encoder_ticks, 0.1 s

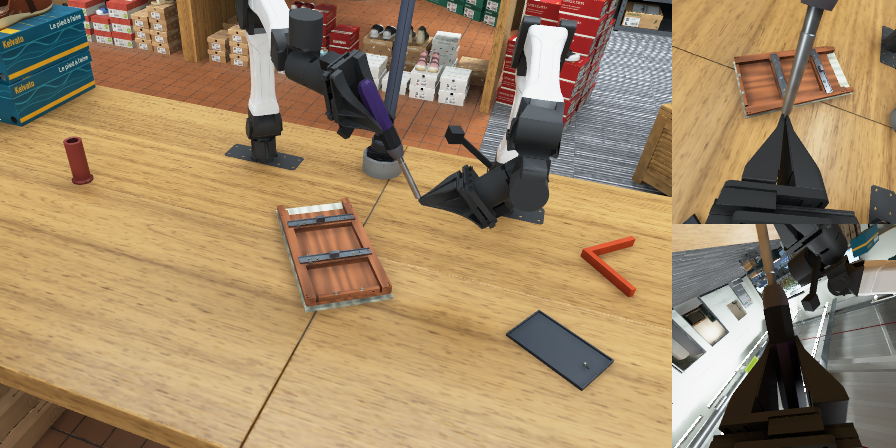R joints 40 1 103 -11 63 16, 383 85 315, 39 92 -4, -87 39 30, 27. L joints -5 1 111 62 41 98, 368 172 178, 13 -74 -66, -98 -18 0, 1. Camera 1211 289 725, -77 -26 -59, -34 94 3
2503,2060,3219,1921,2768,2231,27,1987,2059,3316,2753,2520,3158,1

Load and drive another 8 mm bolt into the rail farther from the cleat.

2535,2045,3214,1965,2879,2264,17,1987,2059,3315,2754,2523,3158,0
